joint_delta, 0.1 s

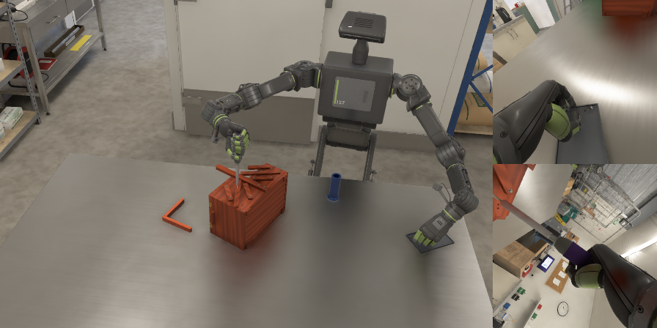R joints 87 37 -50 35 -54 60 25, 755 -319 1160, 98 17 -10, -18 98 -9, 0, tips 35 63 103, 20 37 69, 5 36 68, -9 32 64, -21 37 55. L joints 43 39 -23 58 80 -76 -38, 562 332 782, -17 -24 -96, -81 59 0, 0, tips 18 -36 106, 18 -58 108, 6 -43 74, -10 -40 66, -21 -39 59. Torso joints 369. Base. Camera 1984 52 2090, -77 -21 -60, -27 96 1

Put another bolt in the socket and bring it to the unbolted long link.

R519494495485495508507500t499502499i501507488m500508490r499510489l499500499 L500500500500500500500499t500500500i500500500m500500501r500500500l500500499 B500500500
